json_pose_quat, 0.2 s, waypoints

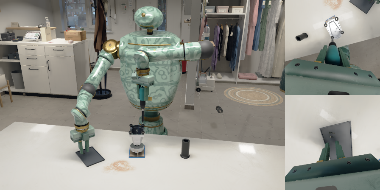R 555 -255 35, 1 0 -100, -73 68 -1, 19. L 409 22 288, 0 0 -100, -49 -87 1, 34. Base. Camera 1554 244 735, -92 -18 -35, -19 98 0
{"right": {"position": [0.555, -0.255, 0.035], "rotation": [0.003, -0.397, 0.918, -0.002], "gripper": 0.019}, "left": {"position": [0.409, 0.022, 0.288], "rotation": [0.003, 0.967, -0.255, -0.001], "gripper": 0.034}, "base": [0.000, 0.000, 0.000]}

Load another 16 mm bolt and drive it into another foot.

{"right": {"position": [0.553, -0.255, 0.033]}, "left": {"position": [0.409, 0.021, 0.289], "gripper": 0.024}}
